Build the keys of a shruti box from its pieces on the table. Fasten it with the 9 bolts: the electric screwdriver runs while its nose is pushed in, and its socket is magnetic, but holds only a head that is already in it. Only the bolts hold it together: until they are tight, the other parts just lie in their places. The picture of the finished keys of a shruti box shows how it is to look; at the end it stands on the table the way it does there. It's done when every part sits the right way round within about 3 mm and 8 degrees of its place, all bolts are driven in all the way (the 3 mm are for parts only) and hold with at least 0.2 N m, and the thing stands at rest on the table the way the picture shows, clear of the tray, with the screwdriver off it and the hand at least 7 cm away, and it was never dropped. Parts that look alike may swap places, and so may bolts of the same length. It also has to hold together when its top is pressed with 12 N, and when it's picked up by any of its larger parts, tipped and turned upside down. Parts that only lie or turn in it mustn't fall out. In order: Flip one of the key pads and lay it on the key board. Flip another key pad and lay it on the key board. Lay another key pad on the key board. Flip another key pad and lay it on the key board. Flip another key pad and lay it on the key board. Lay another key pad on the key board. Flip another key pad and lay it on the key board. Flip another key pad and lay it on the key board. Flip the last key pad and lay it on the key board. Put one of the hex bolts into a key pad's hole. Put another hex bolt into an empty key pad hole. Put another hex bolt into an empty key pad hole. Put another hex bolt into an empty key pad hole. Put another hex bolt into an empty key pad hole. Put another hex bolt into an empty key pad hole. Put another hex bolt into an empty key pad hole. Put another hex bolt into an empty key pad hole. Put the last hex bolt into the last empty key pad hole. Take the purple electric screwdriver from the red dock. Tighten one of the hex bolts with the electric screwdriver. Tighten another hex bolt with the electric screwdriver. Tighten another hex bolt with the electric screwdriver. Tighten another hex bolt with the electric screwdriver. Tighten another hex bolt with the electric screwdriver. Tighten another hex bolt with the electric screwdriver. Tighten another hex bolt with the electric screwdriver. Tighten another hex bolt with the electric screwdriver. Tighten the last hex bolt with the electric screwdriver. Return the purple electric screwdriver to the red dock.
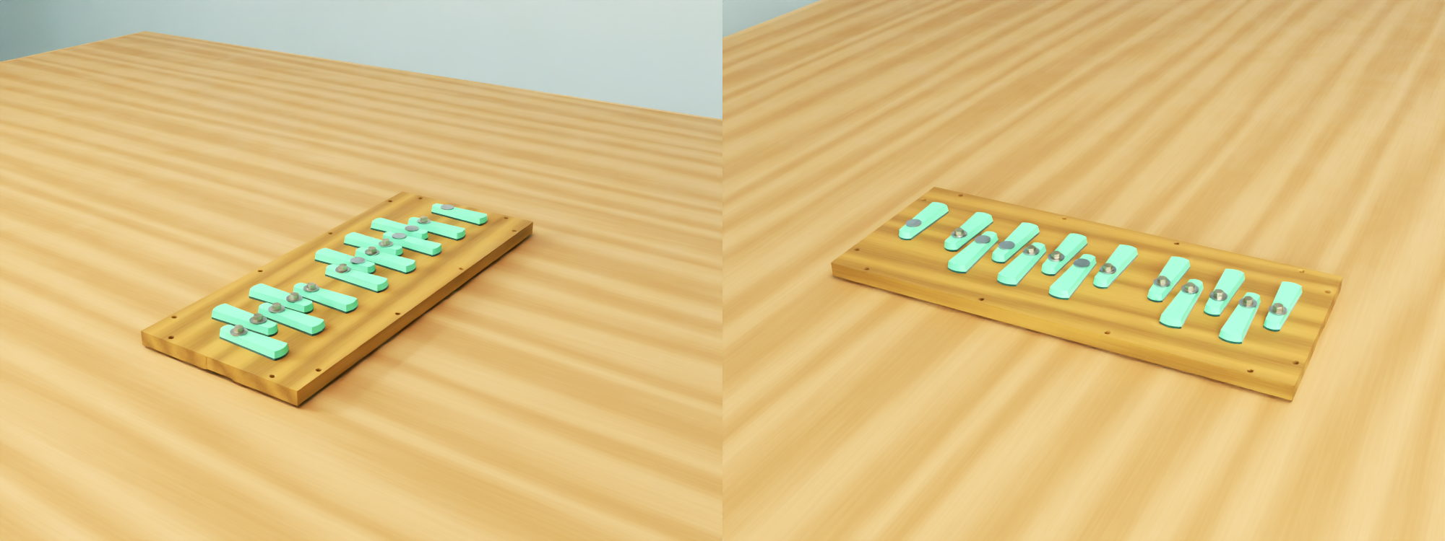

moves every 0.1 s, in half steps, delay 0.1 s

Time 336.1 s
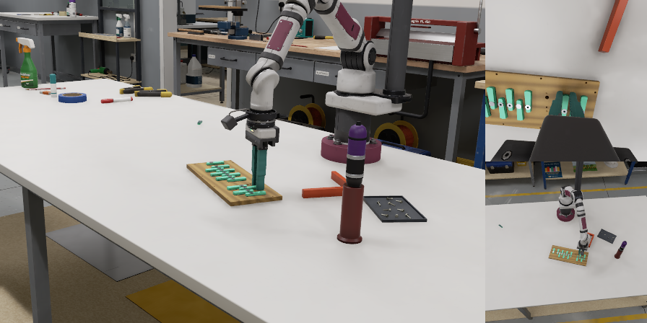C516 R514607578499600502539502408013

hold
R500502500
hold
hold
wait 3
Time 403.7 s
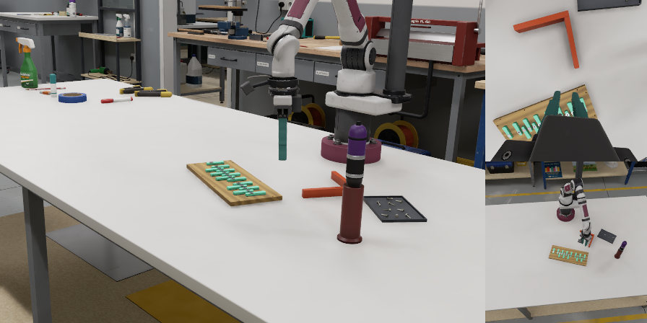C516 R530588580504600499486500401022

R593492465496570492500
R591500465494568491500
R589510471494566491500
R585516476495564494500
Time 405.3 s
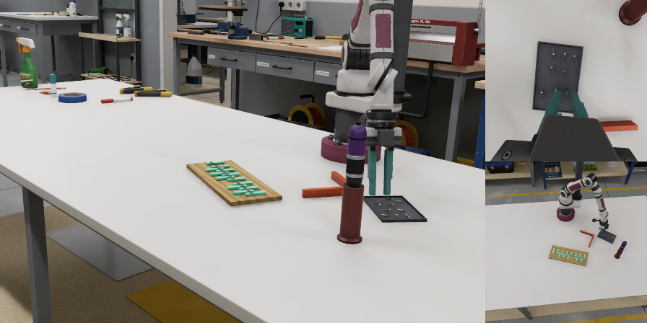C516 R581604564502598481401500488022

hold
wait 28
R499502502500500500489
R498512503500502500500
R496520505
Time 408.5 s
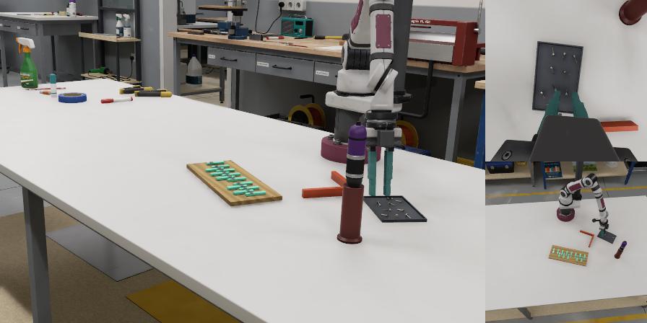C516 R581604564502598481401499488022

R498518503
R499514502
R500510500
hold
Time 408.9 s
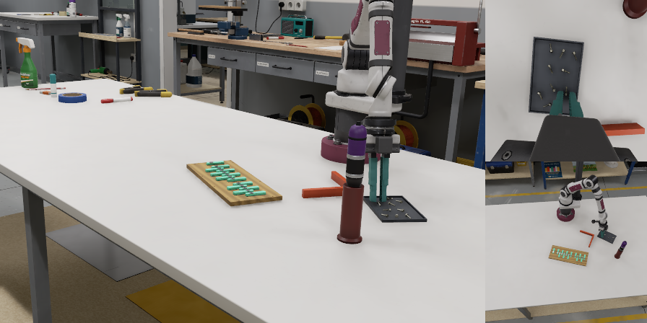C516 R581609564502598481401500489011

R500502500
R498502499500500500496
hold
hold
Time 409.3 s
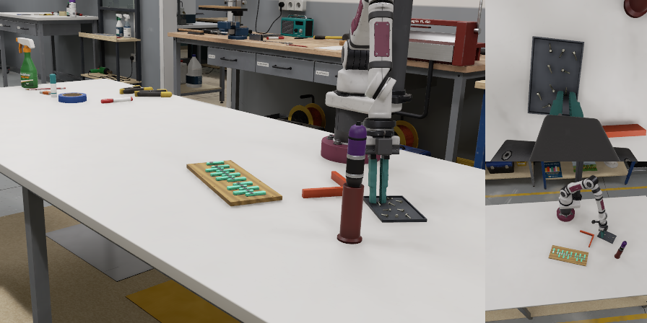C516 R581609564502598481401499489011

hold
hold
R500500500500500500497
hold
hold
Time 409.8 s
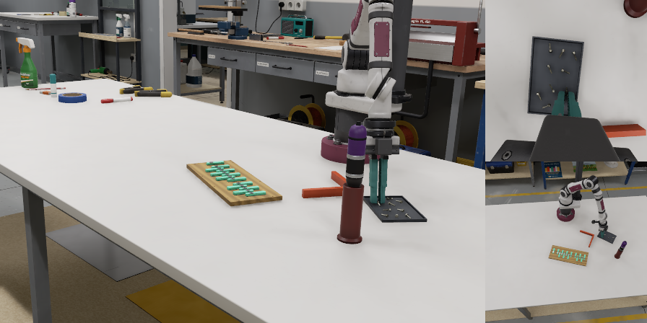C516 R580609564502598481401500489006

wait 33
R500494500
R499484502
R491474506504500501500
R479468512509500502500
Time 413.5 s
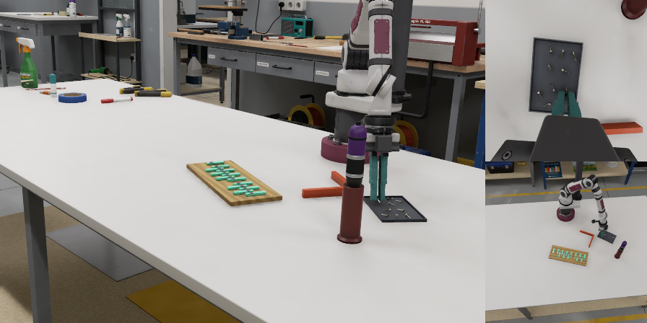C516 R580607565501598482401499489006

R458466526516498502500
R437466541526496502500
R427468548535496503500
R423472547536496505500
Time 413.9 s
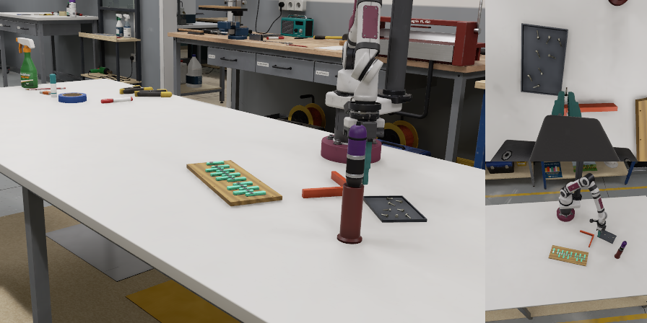C516 R569599571500600496401500487006

R418478546538496506500
R418482546538496506500
R418486546537496507500
R417490548537494507500
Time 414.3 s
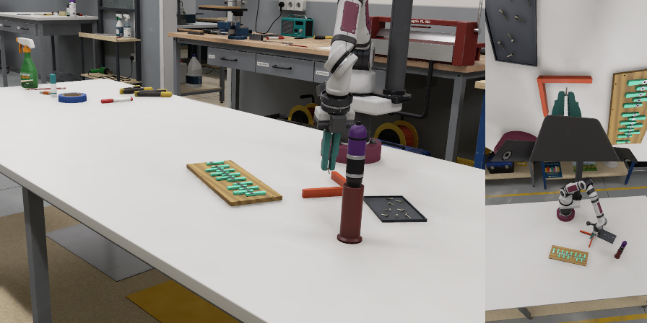C516 R552594581497597523401501485006

R417492551537494507500
R417492551538496509500
R416492552538496509500
R417494555537494507500
